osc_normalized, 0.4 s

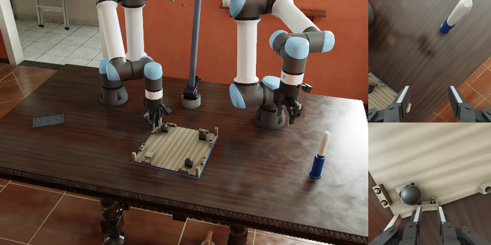R 322 -97 66, 0 -1 -100, 91 -43 1, 26. L 469 469 296, -1 0 -100, 77 64 -1, 63. Camera 1724 401 1075, -80 -20 -56, -25 97 1

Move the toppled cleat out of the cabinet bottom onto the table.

[-0.005, 0.008, -0.001, 0.005, -0.008, -0.008, 0.40, 0.000, 0.000, 0.000, 0.000, 0.000, 0.000, -0.47]
